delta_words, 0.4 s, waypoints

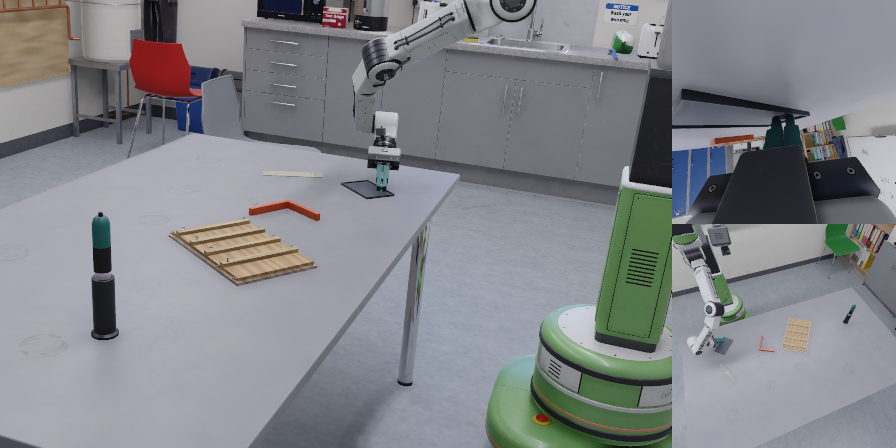R 178 661 2192, -5 65 -76, 100 0 -7, 6. Base. Camera 682, 2 34 94, 100 -7 0

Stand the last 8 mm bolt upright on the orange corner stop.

R left 1 up 8 tipaway 0 close 2
